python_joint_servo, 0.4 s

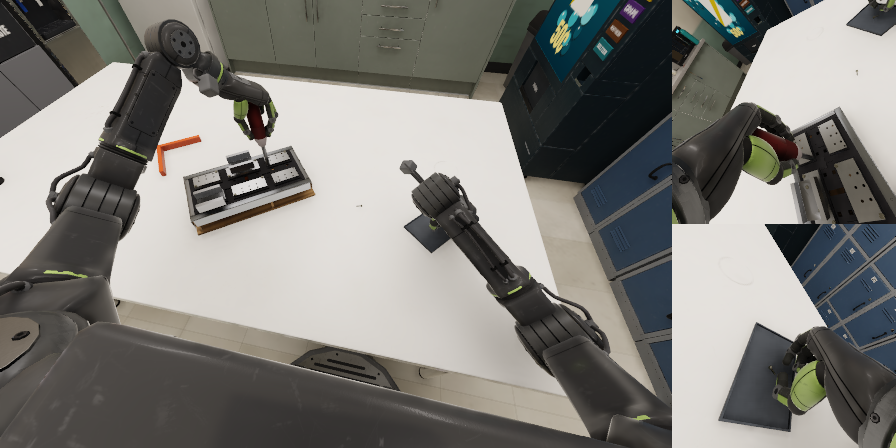R joints 38 19 -48 101 -1 -115 88, 499 -176 19, 3 -3 -100, 61 -79 5, 3, tips 18 33 106, 18 60 108, 6 43 74, -10 40 66, -21 39 59. L joints 57 42 -28 78 73 -87 -29, 573 301 172, 0 2 -100, -69 72 2, 25, tips 15 -22 124, 24 -60 125, 7 -63 125, -11 -44 56, -22 -42 51. Torso joints 356. Base. Head 12 56. Camera 91 15 553, 55 12 -83, 21 -98 0
right.servo_j([0.657, 0.337, -0.833, 1.754, -0.012, -2.007, 1.530])
right.gripper.move(0.003)
right.move_thumb(0.018, 0.033, 0.106)
right.move_index(0.018, 0.060, 0.108)
right.move_middle(0.006, 0.043, 0.074)
right.move_ring(-0.010, 0.040, 0.066)
right.move_little(-0.021, 0.039, 0.059)
left.servo_j([1.000, 0.738, -0.484, 1.364, 1.266, -1.522, -0.506])
left.gripper.move(0.025)
left.move_thumb(0.015, -0.022, 0.124)
left.move_index(0.024, -0.060, 0.125)
left.move_middle(0.007, -0.063, 0.125)
left.move_ring(-0.011, -0.044, 0.056)
left.move_little(-0.022, -0.042, 0.051)
torso.move(0.356)
base.move(0.000, 0.000, 0.000)
head.move(0.207, 0.971)

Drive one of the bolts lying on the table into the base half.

right.servo_j([0.653, 0.300, -0.839, 1.685, -0.038, -1.990, 1.566])
right.move_thumb(0.018, 0.034, 0.106)
right.move_middle(0.006, 0.043, 0.073)
right.move_little(-0.021, 0.039, 0.060)
left.servo_j([0.988, 0.740, -0.487, 1.365, 1.258, -1.512, -0.513])
left.gripper.move(0.009)
left.move_thumb(0.011, -0.051, 0.115)
left.move_index(0.021, -0.047, 0.121)
left.move_middle(0.006, -0.050, 0.120)
left.move_ring(-0.010, -0.043, 0.056)
left.move_little(-0.021, -0.042, 0.051)
